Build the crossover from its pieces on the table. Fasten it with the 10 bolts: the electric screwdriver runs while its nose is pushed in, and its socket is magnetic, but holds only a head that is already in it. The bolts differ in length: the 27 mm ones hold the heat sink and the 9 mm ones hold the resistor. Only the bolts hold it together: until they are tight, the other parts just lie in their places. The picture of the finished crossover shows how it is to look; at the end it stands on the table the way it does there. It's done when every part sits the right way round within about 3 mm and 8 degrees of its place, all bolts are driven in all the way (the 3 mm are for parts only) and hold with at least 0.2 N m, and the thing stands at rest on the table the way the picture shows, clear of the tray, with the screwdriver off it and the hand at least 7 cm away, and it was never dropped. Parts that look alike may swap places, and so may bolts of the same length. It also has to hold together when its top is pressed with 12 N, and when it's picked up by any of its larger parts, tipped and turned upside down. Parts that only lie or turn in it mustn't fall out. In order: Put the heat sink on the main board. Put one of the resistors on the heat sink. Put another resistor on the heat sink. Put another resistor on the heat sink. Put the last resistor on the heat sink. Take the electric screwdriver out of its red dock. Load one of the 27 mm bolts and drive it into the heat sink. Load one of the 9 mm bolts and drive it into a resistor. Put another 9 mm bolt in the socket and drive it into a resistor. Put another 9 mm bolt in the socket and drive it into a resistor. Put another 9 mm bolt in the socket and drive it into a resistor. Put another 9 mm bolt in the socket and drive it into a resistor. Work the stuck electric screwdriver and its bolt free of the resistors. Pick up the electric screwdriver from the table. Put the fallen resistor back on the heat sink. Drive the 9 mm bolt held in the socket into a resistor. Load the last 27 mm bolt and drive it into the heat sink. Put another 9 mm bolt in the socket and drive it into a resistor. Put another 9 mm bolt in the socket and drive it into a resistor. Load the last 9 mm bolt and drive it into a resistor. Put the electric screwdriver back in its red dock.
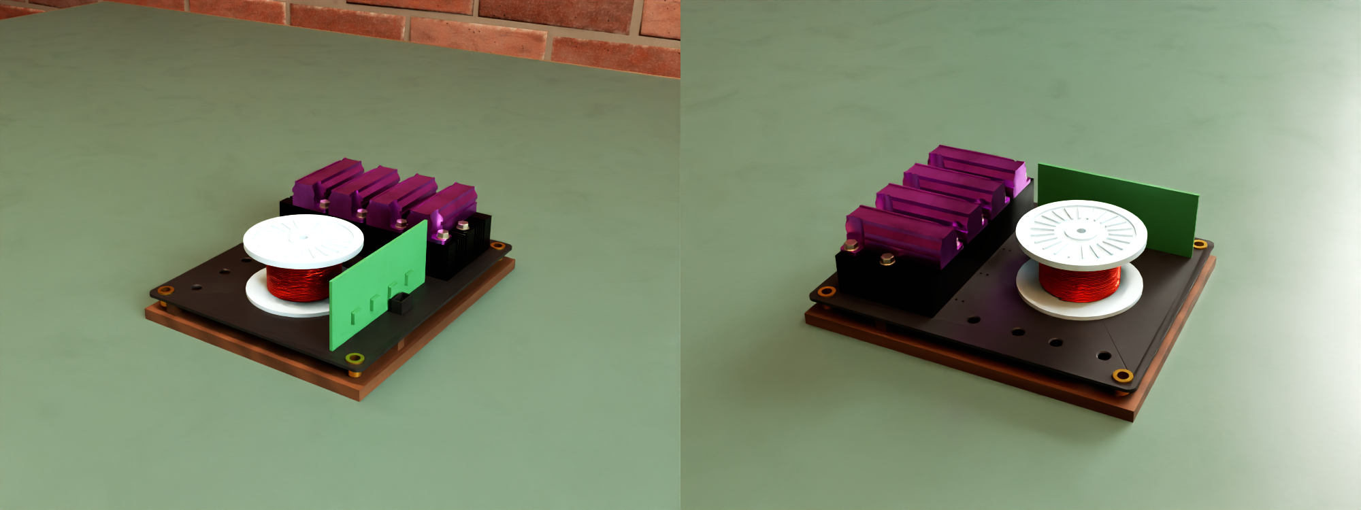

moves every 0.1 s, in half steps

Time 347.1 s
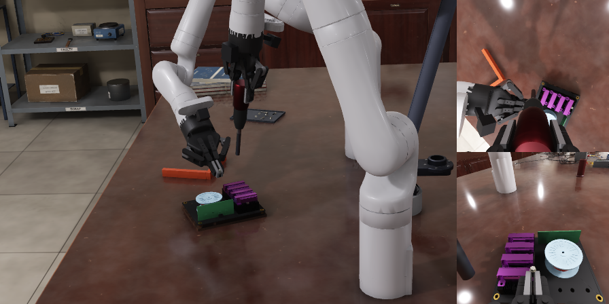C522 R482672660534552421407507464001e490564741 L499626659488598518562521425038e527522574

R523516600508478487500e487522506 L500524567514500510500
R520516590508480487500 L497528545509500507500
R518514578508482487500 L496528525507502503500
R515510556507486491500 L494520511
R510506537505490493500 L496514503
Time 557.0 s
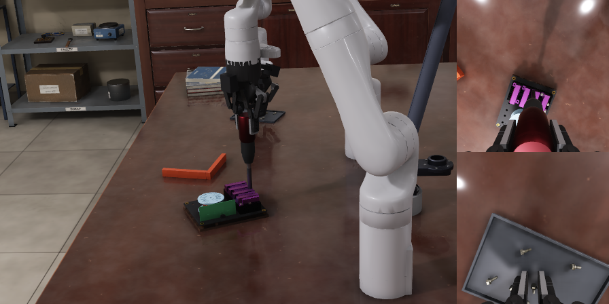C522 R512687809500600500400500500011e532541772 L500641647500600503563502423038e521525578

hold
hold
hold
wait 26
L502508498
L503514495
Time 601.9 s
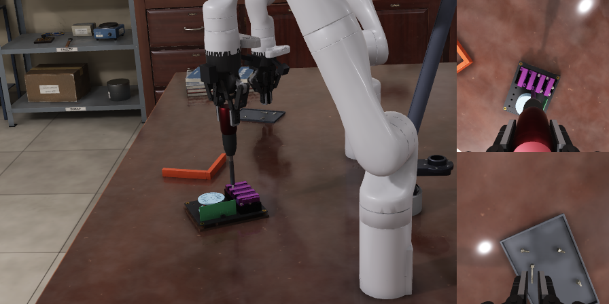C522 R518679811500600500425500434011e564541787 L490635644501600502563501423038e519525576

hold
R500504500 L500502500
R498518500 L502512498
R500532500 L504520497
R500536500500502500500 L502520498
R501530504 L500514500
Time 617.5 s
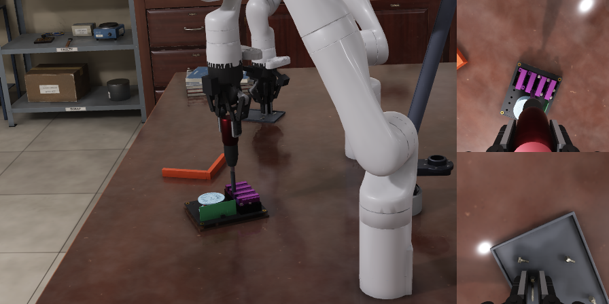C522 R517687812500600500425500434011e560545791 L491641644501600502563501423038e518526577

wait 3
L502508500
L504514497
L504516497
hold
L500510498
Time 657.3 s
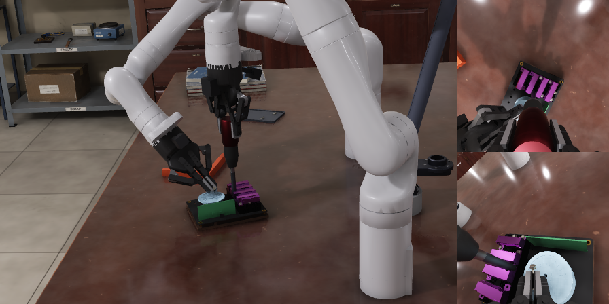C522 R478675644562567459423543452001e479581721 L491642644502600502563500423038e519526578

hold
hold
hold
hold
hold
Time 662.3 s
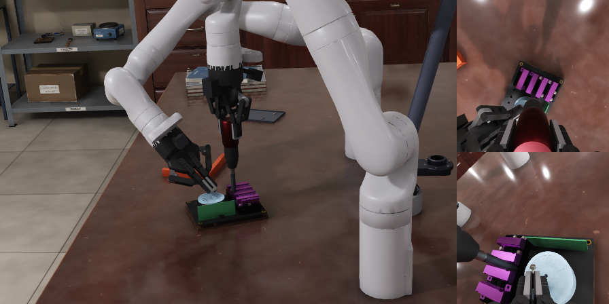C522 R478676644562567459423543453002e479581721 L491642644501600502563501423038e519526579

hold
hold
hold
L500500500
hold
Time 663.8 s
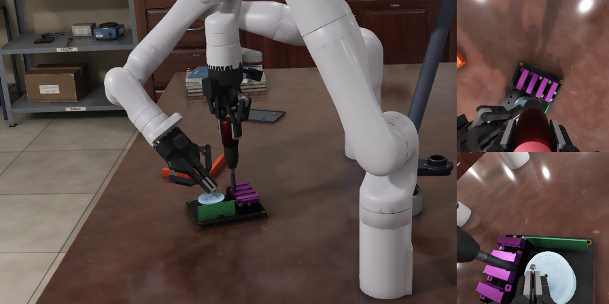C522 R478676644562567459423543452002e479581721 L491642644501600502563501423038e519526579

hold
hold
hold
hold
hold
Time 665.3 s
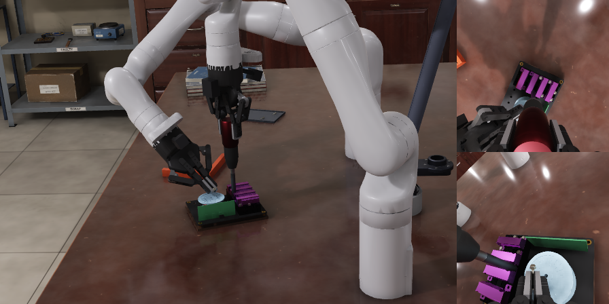C522 R478676644562567459423543452002e479581721 L491642644501600502564501424038e519526579

L500500500500482500500
L500500500500482500500
L500500500500486500500
hold
hold
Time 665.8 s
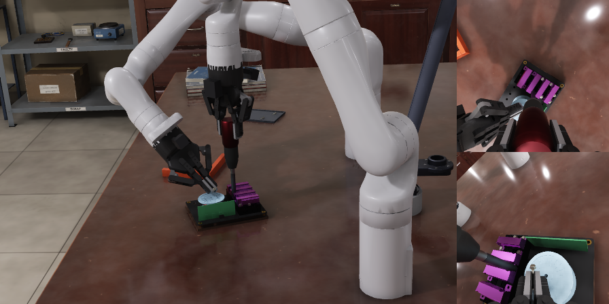C522 R478676644562567459423543452002e479581721 L491642644501600502574501432038e520525580

hold
hold
hold
hold
hold
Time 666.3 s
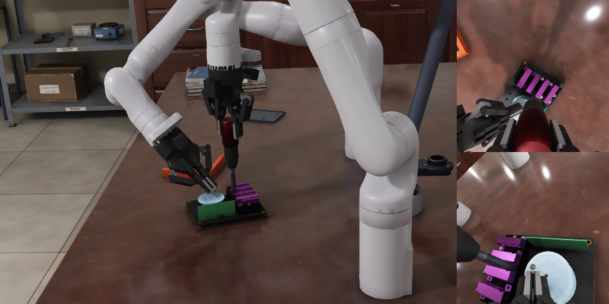C522 R478676644562567459423543452002e479581721 L491642644501600502574501432038e520525579

hold
hold
hold
L500500500500494500500
L500500498500486500500
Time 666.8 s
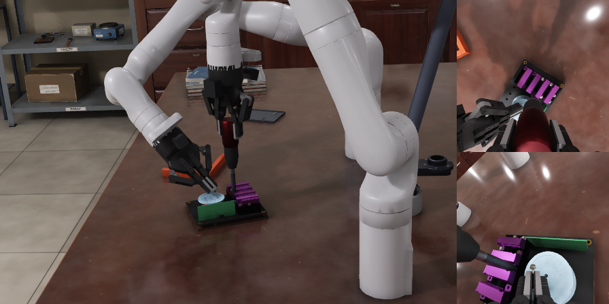C522 R478676644562567459423543452002e479581721 L491642644501600502575501433038e520525580

L500500498500482500500
L498500500500482500500
L498500500500486498500
hold
hold
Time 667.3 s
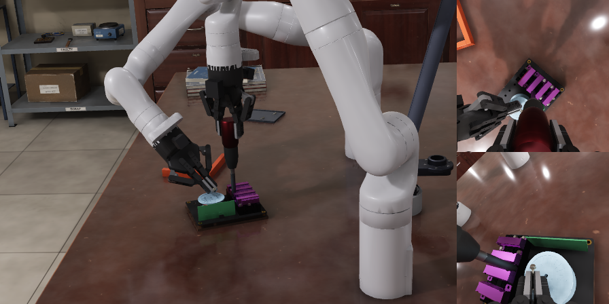C522 R478676644562567459423543452002e479581721 L491642644501600502582501443038e521525580

hold
hold
L500500500500500500500
hold
hold
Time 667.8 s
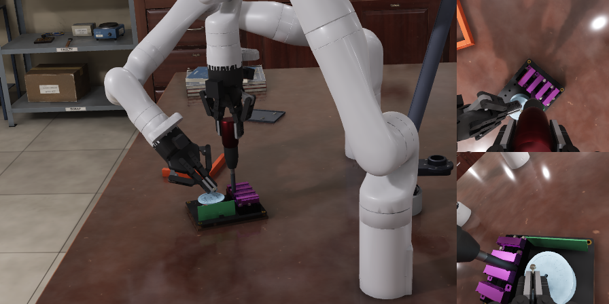C522 R478676644562567459423543452002e479581721 L491642644501600502582501443038e521525580

hold
hold
hold
L500500500500496500500
L500500500500490500500
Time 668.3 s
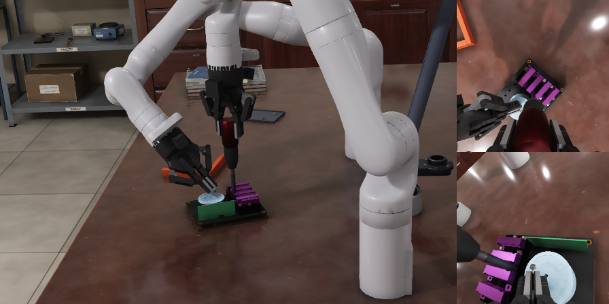C522 R478676644562567459423543452002e479581721 L491642644501600502583501444038e522525580

L498500500500484500500
L498500500500478500500
L498500500500478500500
L498500500500480500500
L498500500500486500500
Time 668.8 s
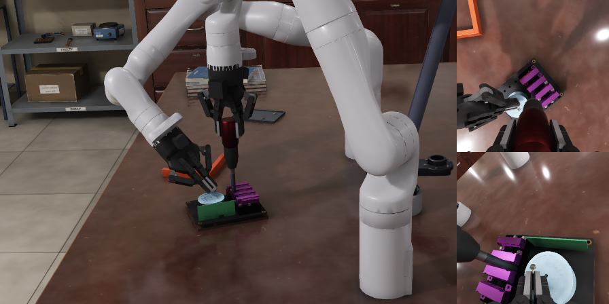C522 R478676644562567459423543452002e479581721 L491642644500600502591501459038e523525581

hold
hold
hold
hold
hold
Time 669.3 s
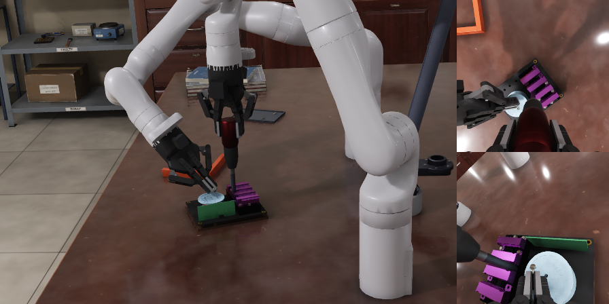C522 R478676644562567459423543452002e479581721 L491642644500600502592500462038e523525581

hold
hold
hold
hold
hold
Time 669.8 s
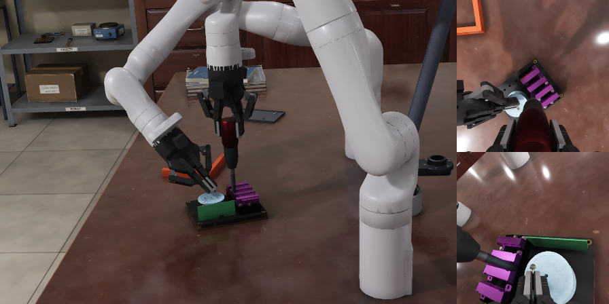C522 R478676644562567459423543452002e479581721 L491642644501600502592500462038e523525581

L500500500500496500500
L498500500500490500500
L500500500500484500500
L500500500500480500500
L500500500500478500500
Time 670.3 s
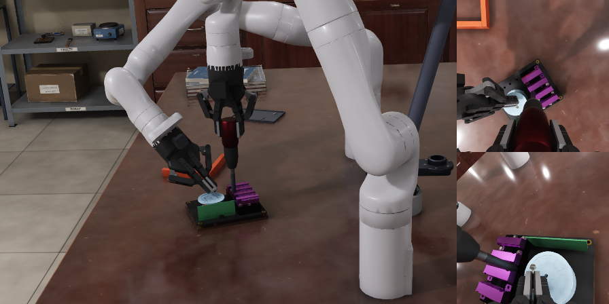C522 R478676644562567459423543452002e479581721 L491642644500600502596500471038e524525582

L498500500500480500500
L498500500500486500500
hold
hold
hold
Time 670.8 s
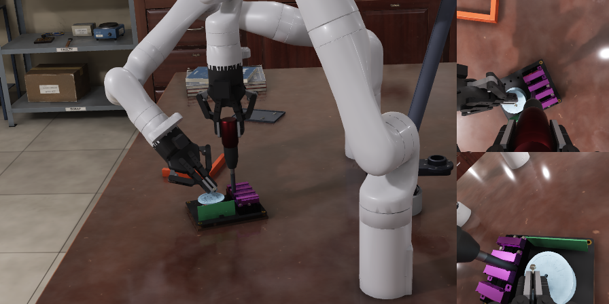C522 R478676644562567459423543452002e479581721 L491642644500600502598500481038e525525582

hold
hold
hold
hold
hold
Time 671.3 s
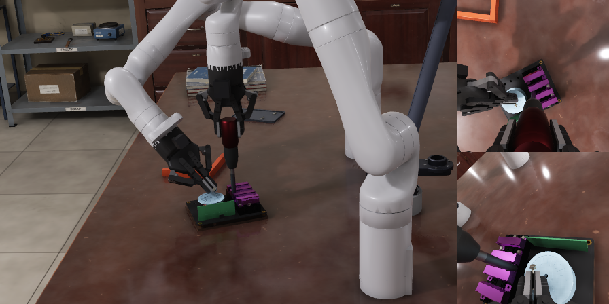C522 R478676644562567459423543452002e479581721 L491642644500600502598500481038e525525582

hold
hold
hold
hold
hold
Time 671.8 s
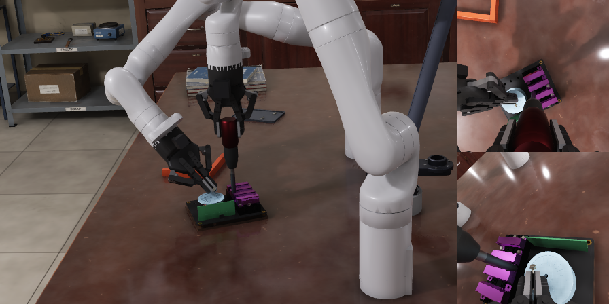C522 R478676644562567459423543452002e479581721 L491642644500600502598500481038e525525582

hold
hold
hold
hold
hold
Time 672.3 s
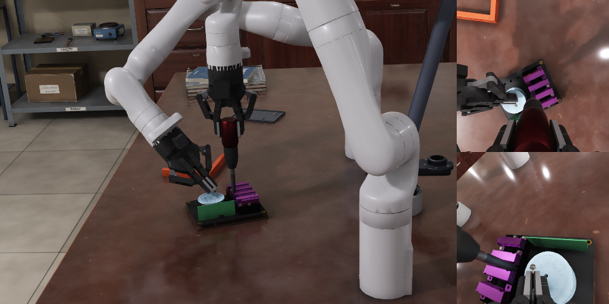C522 R478676644562567459423543452002e479581721 L491642644500600502598500481038e525525582

hold
hold
hold
hold
hold
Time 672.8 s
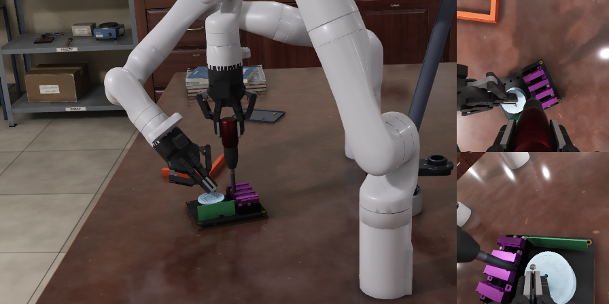C522 R478676644562567459423543452002e479581721 L491642644500600502598500481038e525525582

hold
hold
hold
hold
hold
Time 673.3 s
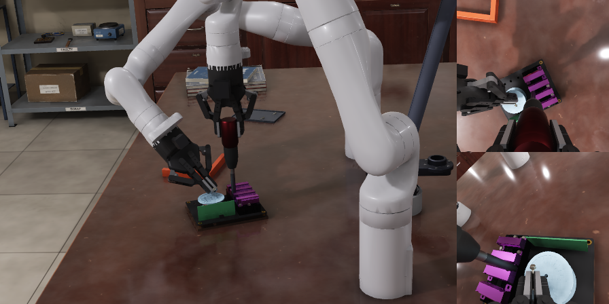C522 R478676644562567459423543452002e479581721 L491642644500600502598500481038e525525582

hold
hold
hold
hold
hold
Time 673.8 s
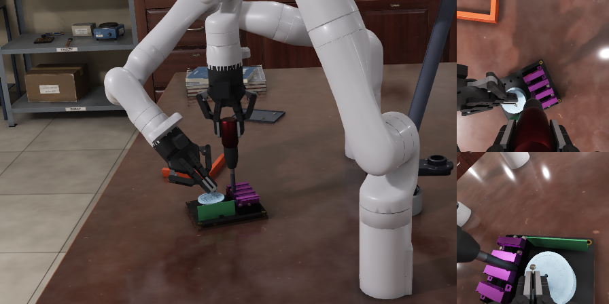C522 R478676644562567459423543452002e479581721 L491642644500600502598500481038e525525582

hold
hold
hold
hold
hold
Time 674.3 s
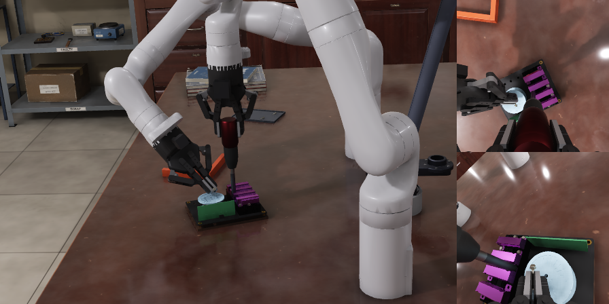C522 R478676644562567459423543452002e479581721 L491642644500600502598500481038e525525582

hold
hold
hold
hold
hold
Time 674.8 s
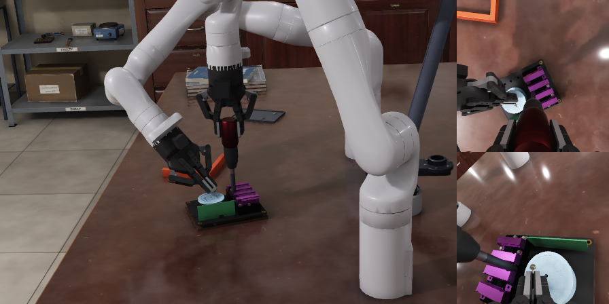C522 R478676644562567459423543452002e479581721 L491642644500600502598500481038e525525582

hold
hold
hold
hold
hold
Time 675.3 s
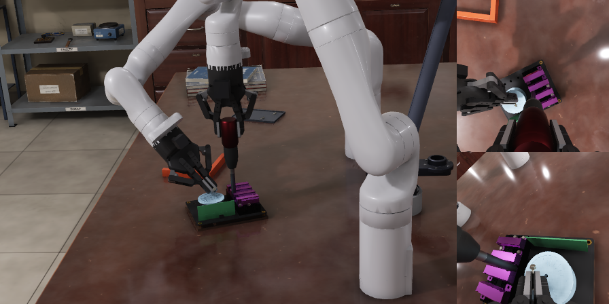C522 R478676644562567459423543452002e479581721 L491642644500600502598500481038e524525582

hold
hold
hold
hold
hold
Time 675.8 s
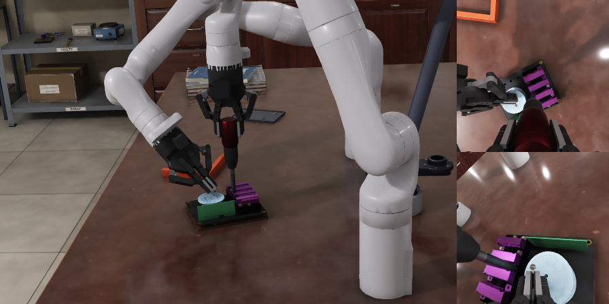C522 R478676644562567459423543452002e479581721 L491642644500600502598500481038e525525582

hold
hold
hold
hold
hold
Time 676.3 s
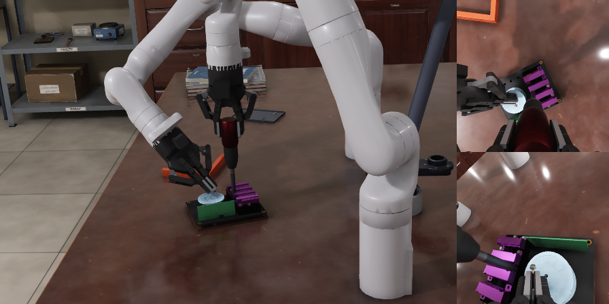C522 R478676644562567459423543452002e479581721 L491642644500600502598500481038e525525582

hold
hold
hold
L500500500500502500500
L500500500500508500500
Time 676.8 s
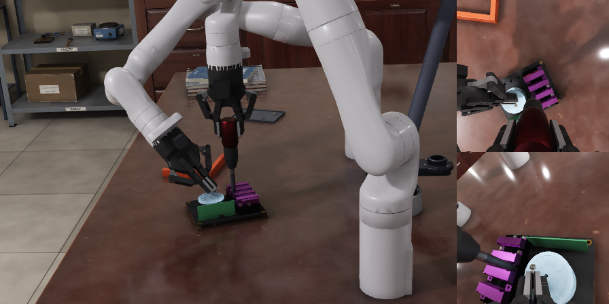C522 R478676644562567459423543453002e479581721 L491642644500600502598500481038e524525582

L500500500500514500500
L500500500500518500500
L500500500500520500500
L500500500500522500500
L500500500500524500500
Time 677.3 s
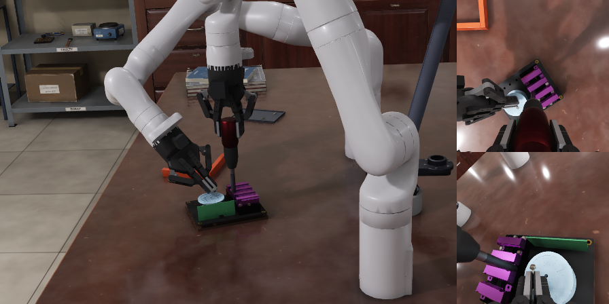C522 R478676644562567459423543452002e479581721 L491642644500600502594500465038e523525582

L500500500500522500500e489502492
L500500500502520500500
L500500500502516500500
L500498500500512500500
L500498500500508500500
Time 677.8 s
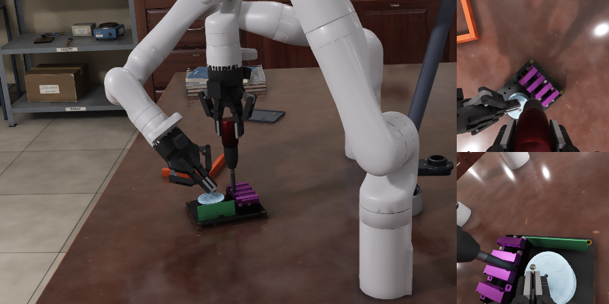C522 R478676644562567459423543452002e479581721 L491642644501600502587501450038e522525580

hold
hold
hold
hold
hold
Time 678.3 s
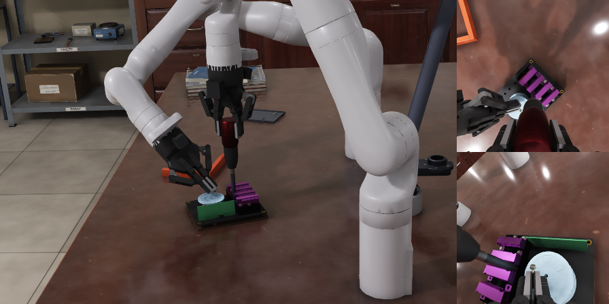C522 R478676644562567459423543453002e479581721 L491642644501600502586501449038e522525580

hold
hold
hold
hold
hold
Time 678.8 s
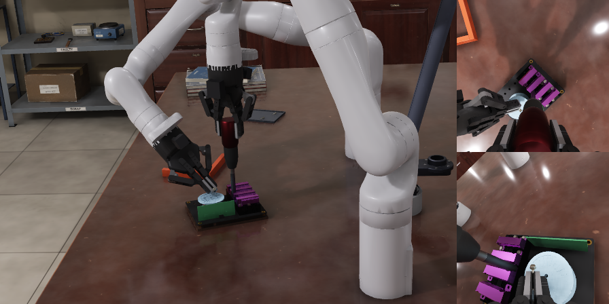C522 R478676644562567459423543453002e479581721 L491642644501600502586501449038e522525580

hold
hold
hold
L500498500500502500500
L500498500500504500500
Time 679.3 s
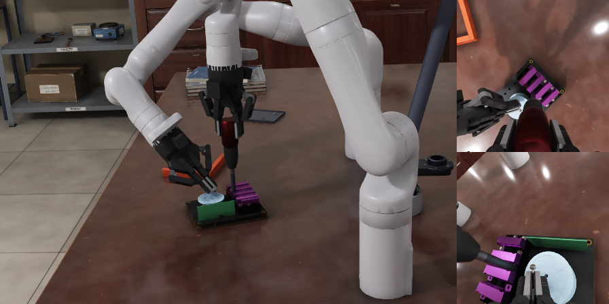C522 R478676644562567459423543453002e479581721 L491642644501600503586501449038e522525580

L500498500500510500500
L500498500500516500500
L500500500500520500500
L500500500500522500500
L500500500500522500500
